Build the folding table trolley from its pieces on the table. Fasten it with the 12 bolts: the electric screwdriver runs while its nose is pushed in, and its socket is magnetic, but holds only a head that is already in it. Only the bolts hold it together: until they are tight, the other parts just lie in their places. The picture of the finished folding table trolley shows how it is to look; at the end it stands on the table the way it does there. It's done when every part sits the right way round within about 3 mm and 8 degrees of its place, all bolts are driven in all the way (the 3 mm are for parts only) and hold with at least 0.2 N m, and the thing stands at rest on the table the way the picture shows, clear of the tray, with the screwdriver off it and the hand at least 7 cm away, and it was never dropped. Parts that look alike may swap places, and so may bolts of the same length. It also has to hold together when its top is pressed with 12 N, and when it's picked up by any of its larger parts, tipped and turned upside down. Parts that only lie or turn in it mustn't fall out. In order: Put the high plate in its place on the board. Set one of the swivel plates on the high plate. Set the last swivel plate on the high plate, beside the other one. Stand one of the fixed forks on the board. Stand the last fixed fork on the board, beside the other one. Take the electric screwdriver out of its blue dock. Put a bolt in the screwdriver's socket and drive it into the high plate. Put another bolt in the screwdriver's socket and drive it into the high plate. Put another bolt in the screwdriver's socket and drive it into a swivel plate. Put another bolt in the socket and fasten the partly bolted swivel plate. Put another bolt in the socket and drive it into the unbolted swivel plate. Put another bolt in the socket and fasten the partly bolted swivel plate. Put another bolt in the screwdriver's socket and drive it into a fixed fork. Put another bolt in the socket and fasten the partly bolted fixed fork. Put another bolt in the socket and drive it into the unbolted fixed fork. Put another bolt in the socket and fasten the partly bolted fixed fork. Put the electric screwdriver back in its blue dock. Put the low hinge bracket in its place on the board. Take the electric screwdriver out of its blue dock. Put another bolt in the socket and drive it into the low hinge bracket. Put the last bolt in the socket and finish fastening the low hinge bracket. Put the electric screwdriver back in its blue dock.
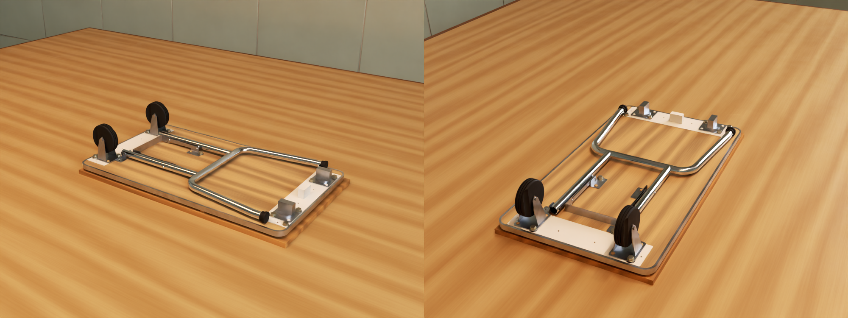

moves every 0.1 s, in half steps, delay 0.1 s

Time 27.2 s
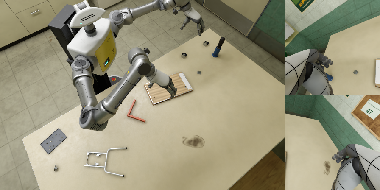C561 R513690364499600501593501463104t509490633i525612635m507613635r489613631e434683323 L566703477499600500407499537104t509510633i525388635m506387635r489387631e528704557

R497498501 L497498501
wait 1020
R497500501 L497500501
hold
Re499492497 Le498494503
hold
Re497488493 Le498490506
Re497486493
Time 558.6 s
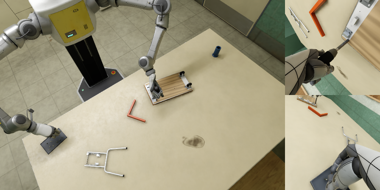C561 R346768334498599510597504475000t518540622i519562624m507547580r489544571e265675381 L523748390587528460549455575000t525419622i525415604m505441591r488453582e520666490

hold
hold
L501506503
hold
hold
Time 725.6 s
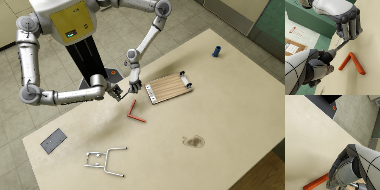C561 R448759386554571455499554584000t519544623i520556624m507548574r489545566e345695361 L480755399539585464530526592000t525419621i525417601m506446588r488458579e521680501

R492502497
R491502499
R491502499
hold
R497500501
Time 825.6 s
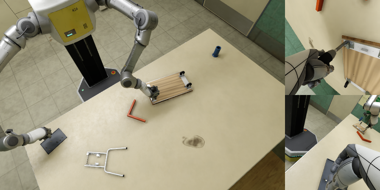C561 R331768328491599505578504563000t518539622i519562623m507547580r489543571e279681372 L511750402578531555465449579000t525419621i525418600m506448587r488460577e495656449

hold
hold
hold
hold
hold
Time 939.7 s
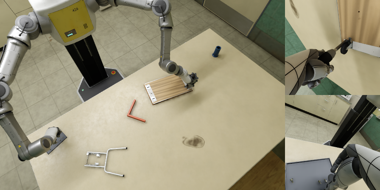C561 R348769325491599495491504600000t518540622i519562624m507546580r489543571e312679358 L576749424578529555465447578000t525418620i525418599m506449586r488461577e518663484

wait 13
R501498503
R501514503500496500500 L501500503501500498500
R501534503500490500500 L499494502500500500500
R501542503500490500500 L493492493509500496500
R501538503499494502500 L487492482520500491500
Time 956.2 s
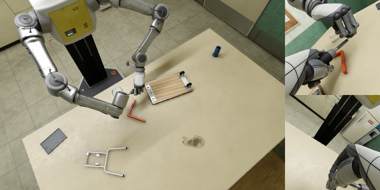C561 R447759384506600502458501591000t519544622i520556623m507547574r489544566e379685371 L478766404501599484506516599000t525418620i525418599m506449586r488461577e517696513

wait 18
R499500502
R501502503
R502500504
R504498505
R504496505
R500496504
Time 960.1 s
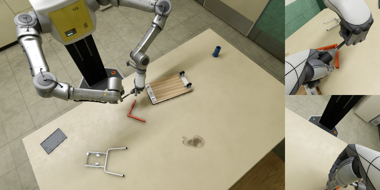C561 R449759386524591465471541587000t519544622i520556623m507547574r489544566e372674365 L475765408481597518496481598000t525418620i525418598m506449586r488461577e520677499

R496500507469508482500 L493484507532492516500
R496500507478506486500 L493486507525494513500
R493498503490504494500 L493488503513498506500
R491500499 L497494501
R490500496500500500500
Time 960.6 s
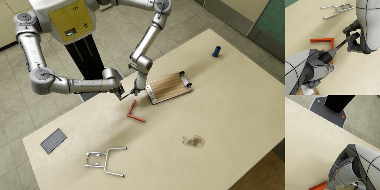C561 R449759386532577444483562576000t519544622i520556623m507547574r489544566e373665365 L473762411467586538495458591000t525418620i525418598m506449586r488461577e519667490

R489500495 L497496501498500499500
R490498496 L497496501
R490498496i500499500
R490500496t500502500
R491502499
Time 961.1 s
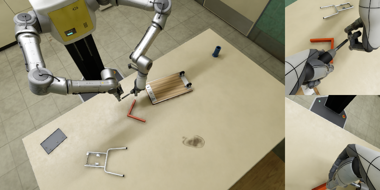C561 R447760385532577444483562576000t519545622i520556623m507547574r489544566e371665364 L473762411467586538494458591000t525418620i525418598m506449586r488461577e519667489

R493500500
Rt500502499i500498499
Rt500503499
hold
hold
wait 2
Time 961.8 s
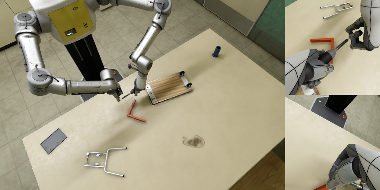C561 R446760384532577444483562576000t519546622i520556623m507547574r489544566e370665363 L473762411467586538494458591000t525418620i525418598m506449586r488461577e519667489

hold
hold
hold
hold
hold
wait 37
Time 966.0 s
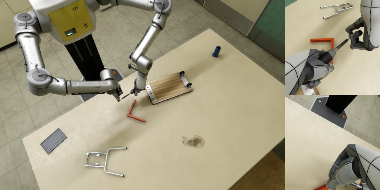C561 R446760384532577444483562576000t519546622i520556623m507547574r489544566e370665363 L473762411467586538494458591000t525418620i525418598m506449586r488461577e519667489

hold
hold
hold
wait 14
R483488504t500501499i500499499r500500501 L513492509
R462476507500498500500t500497500i500502500m499500502r500499503 L533486519
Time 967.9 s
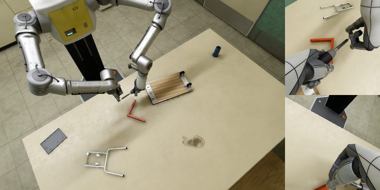C561 R446760384532577444483562576000t519546622i520556623m507547574r489544566e370665363 L473762411467586538494458591000t525418620i525418598m506449586r488461577e519667489

R439470495498484503500t499494500i499505500r500499505 L550476525499504490500
R424472482495466511500i499506501m500500502 L561470527501508479500
R413478468495454518500m500500502 L570464524503510473500e504456512
R408482458493448522500m500500502r500500501 L576460522505512470500
R408486451493446522500m500500502 L579462522505514470500
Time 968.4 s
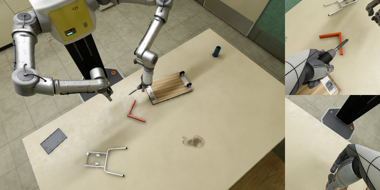C561 R430754381538578450463562569000t518540622i519562624m507547577r489543571e358657359 L488756417480589540493458590000t525418620i525418598m506449586r488461577e521659496

R407492448493446522500m500500502 L580464520505514470500
R412492444494446520500m500500502 L581460518503512469500
R412496441493446522500 L581458518504512467500
R414496438492446521500 L578460519504514467500
R415496436492446521500 L579460517504514467500
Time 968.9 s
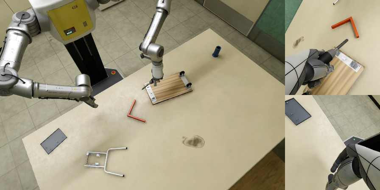C561 R407751367545583467424555535000t518540622i519563624m507546579r489543571e340650355 L512746422510589545492456589000t525418620i525418598m506449586r488461577e522650502

R414498438493448522500 L581464518504514467500e497480508
R416500439493448522500e449480505 L582464519504514467500
R416502439492446521500 L582464519504514467500
R421500438492444521500 L584466518504514467500
R422504436492444521500 L585470516504514467500e500494507
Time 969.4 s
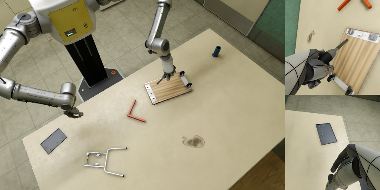C561 R384751351542589484409540488000t518540622i519563624m507546580r489543571e324644356 L536737427542579545490455589000t525418620i525418598m506449586r488461577e522645507

R421510435492446521500 L585472519504514464500
R421512435492444521500e464488508 L584474518504514464500
R421512438490444522500 L581476518505514463500
R424514440490444522500 L584480518504516460500
R427520444492444521500 L588488518504518460500
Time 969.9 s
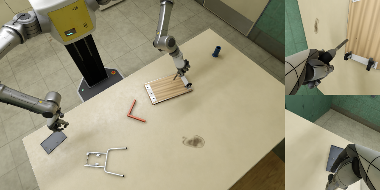C561 R361755332527596498426519436000t518540622i519563624m507546580r489543571e309639359 L563728432573555541485455588000t525418620i525418598m506449586r488461576e523646512

R436522452493446519500e465514506 L579508515505518463500
R447524461493452519500e468522506 L565530510505516465500
R459530471493462515500 L537550505502510478500e502548478
R471536482495472508500 L513560499
R485534490497484505500 L499554494
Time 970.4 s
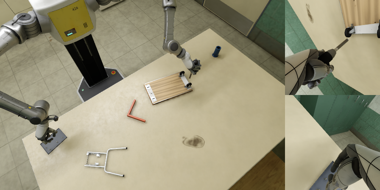C561 R347761322512599501456507411000t518540622i519563624m507546580r489543571e302643361 L581732434589532534483455588000t525418620i525418598m506449586r488461576e523654512

R491532499498494503500 L497546498498502499500
R497518501 L498536499
L500530500
L498518499
hold
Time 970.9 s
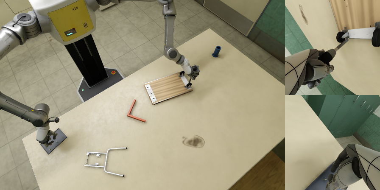C561 R345768320509600501463504407000t518540622i519563624m507546580r489543571e303647360 L581745433590530532483455588000t525418620i525418598m506449586r488461576e523662508

hold
hold
R499500502
hold
L499496502501500503500
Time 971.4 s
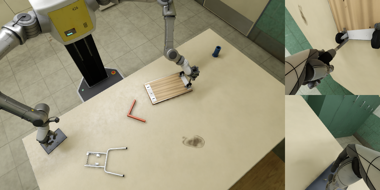C561 R345768320509600501462504407000t518540622i519563624m507546580r489543571e303647360 L581746433590530532483456588000t525418620i525418598m506449586r488461576e523663508

hold
hold
hold
hold
hold
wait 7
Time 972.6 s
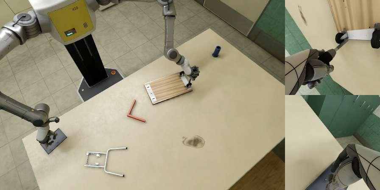C561 R345768320510600501462504407000t518540622i519563624m507546580r489543571e303647360 L581746433589531532484455588000t525418620i525418598m506449586r488461576e523663508

hold
hold
hold
hold
hold
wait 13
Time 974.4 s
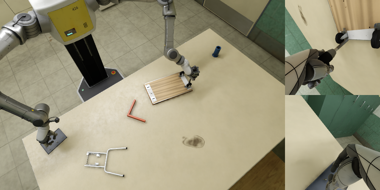C561 R345768320509600501462504407000t518540622i519563624m507546580r489543571e303647360 L581746433589531532484455588000t525418620i525418598m506449586r488461576e523663508

hold
hold
hold
hold
hold
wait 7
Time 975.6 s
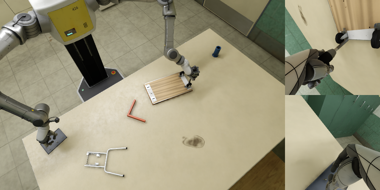C561 R345768320510600501462504407000t518540622i519563624m507546580r489543571e303647360 L581746433589531532484455588000t525418620i525418598m506449586r488461576e523663508

hold
L500498500
L500500496
L502500494
L502500494
hold
L498498499
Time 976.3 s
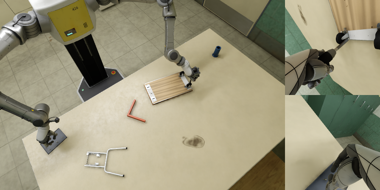C561 R345768320509600501462504407000t518540622i519563624m507546580r489543571e303647360 L582746431589531533484455588000t525418620i525418598m506449586r488461576e523664506

L498498499
hold
L499498502
L499498502
L499498502
L496498502
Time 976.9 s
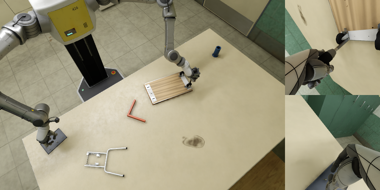C561 R345768320510600501462504407000t518540622i519563624m507546580r489543571e303647360 L582747431589531532484455588000t525418620i525418598m506449586r488461576e523664506

hold
L501498503
L502498501
L498498499
L497496501
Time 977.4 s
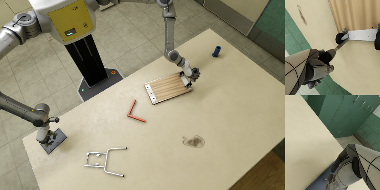C561 R345768320510600501462504407000t518540622i519563624m507546580r489543571e303647360 L582747431589531532484455588000t525418620i525418598m506449586r488461576e523664505

L498496503
hold
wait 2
L497498501
L496498502
L498498503
